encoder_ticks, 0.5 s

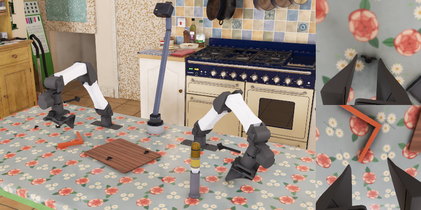R joints 1 30 68 87 90 0, 398 -294 880, -9 -1 -100, -2 100 -1, 75. L joints -54 45 71 79 75 41, 330 550 781, 6 -36 -93, -99 -12 -1, 44. Camera 1764 1012 1600, -83 -47 -32, -49 87 -1
2061,2390,2819,3039,3076,2047,75,1434,2565,2856,2945,2905,2513,44

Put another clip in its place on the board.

2061,2390,2819,3039,3076,2047,75,1434,2569,2861,2938,2905,2506,44
